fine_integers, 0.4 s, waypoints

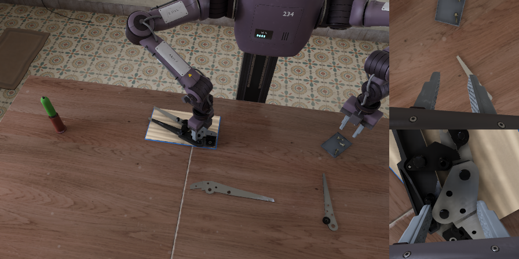R 363 -229 42, 0 0 -100, -86 51 0, 62. L 424 292 255, 0 0 -100, 59 81 0, 38. Base. Camera 1149 -153 1170, -58 -7 -81, -14 99 1
36265,-22882,4233,15486,-27322,48,6165,42399,29192,25473,9698,29841,20,3824,0,0,0

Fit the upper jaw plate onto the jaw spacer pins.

36265,-22871,4172,15482,-27312,52,7664,42441,29179,25469,9693,29838,-8,3824,4,-15,-1
